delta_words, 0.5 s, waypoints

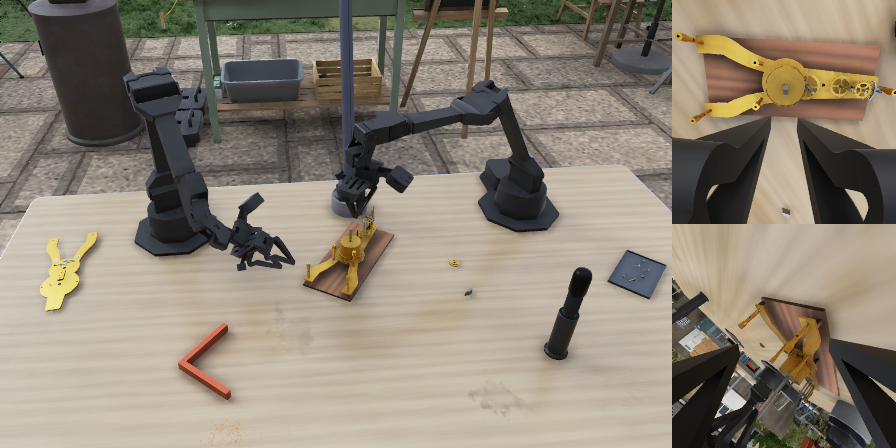R -113 828 956, 82 58 5, -50 66 56, 66. L 56 761 1055, -4 100 1, 45 1 89, 19. Camera 918, 0 60 80, 100 0 0

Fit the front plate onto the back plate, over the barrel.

R left 94 up 10 near 63 tipnear 18 ccw 7 tipleft 6 close 9 L right 94 up 30 near 47 tipaway 3 ccw 3 tipleft 4 open 15
